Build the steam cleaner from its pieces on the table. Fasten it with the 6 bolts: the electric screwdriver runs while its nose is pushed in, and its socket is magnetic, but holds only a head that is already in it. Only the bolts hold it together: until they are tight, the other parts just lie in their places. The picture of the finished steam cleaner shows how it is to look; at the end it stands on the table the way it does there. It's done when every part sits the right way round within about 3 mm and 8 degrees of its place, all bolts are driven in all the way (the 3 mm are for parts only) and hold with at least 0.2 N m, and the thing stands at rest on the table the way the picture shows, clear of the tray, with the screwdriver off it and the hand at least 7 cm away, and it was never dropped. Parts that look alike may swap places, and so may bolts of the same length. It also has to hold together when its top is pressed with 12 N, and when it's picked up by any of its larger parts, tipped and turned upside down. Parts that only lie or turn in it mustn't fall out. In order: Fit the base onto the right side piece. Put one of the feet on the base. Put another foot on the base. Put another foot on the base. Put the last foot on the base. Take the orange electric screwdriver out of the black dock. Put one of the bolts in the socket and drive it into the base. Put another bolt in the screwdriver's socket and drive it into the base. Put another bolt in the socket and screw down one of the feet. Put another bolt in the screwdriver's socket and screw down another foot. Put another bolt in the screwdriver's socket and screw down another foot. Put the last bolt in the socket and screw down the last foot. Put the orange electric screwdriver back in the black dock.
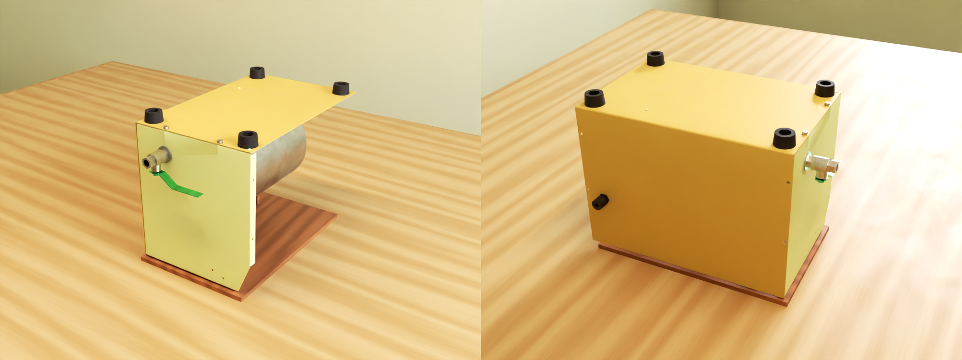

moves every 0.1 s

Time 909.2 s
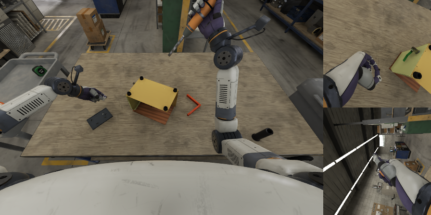C558 R523531373429432519518510598000t566595579i522546581m505541577r489538574l471549577e566624286 L422639351575565488538443427000t519459606i519446607m506455562r490457556l478458551e365580260 E500558

R449517511500490512500 L514482507502510486500
R453524511500490511500 L515481508502510486500
R457527510499491511500 L516481508502509486500
R460530510499491510500m500500494 L516481508502509485500
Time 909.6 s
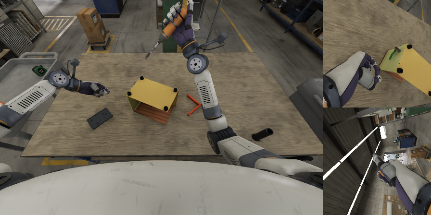C558 R505540377439422511502512599000t566595579i522546581m505541577r489538574l471549577e562624288 L428631354584550479516440422000t519459606i519446607m506455562r490457556l478458551e368584264 E500558

R462533510499492510500i500499496e536478523 L515482507502509485500
R466536510499493509500e528475525 L514483508502510486500
R466539509499492508500e507480522 L515483509502510486500
R468536508500493507500i500499496 L513484508502509487500
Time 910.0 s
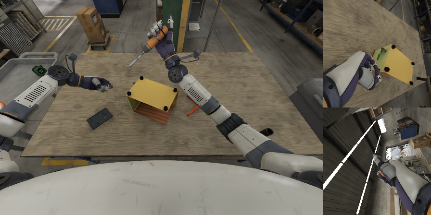C558 R493553380447415506492512599000t566595579i522545581m505541577r489538574l471548577e572615296 L433624356588535470496441419000t519459606i519446607m506455562r490457556l478458551e372589269 E500558

R470532506500494507500 L512485507501508488500
R473526503500496505500 L513486506501506491500
R477522499500497503500l500499499 L515485507501505493500
R482516497500498502500 L515487506501503495500
